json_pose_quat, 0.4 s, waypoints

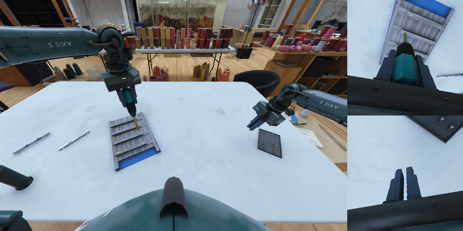R 498 -380 71, 1 33 -95, -98 -20 -9, 7. L 489 175 225, 0 0 -100, -56 83 0, 33. Base. Head 0 42. Camera 113 0 492, 74 0 -67, 0 -100 0
{"right": {"position": [0.498, -0.380, 0.071], "rotation": [0.134, -0.770, 0.616, 0.098], "gripper": 0.007}, "left": {"position": [0.489, 0.175, 0.225], "rotation": [0.002, 0.295, -0.955, 0.001], "gripper": 0.033}, "base": [0.000, 0.000, 0.000], "head": [0.001, 0.732]}

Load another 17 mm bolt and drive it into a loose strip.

{"right": {"position": [0.501, -0.457, 0.061], "rotation": [0.024, -0.555, 0.831, 0.025], "gripper": 0.009}, "left": {"gripper": 0.000}}
